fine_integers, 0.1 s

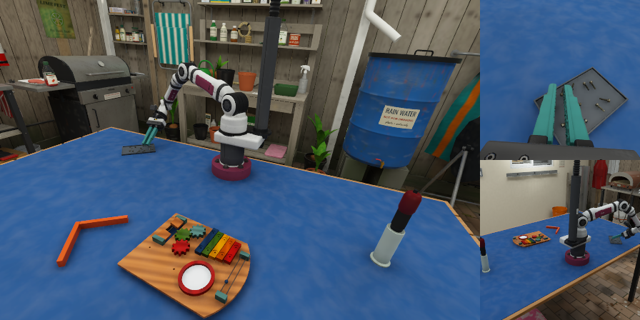R 6 -440 43, 81 8 -58, 9 -100 -2, 11. Camera 786 292 485, -85 -28 -46, -34 94 7
601,-44040,4308,-27360,-1017,-14177,1100

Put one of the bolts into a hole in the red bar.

62,-44426,3307,-27549,-906,-14328,1100
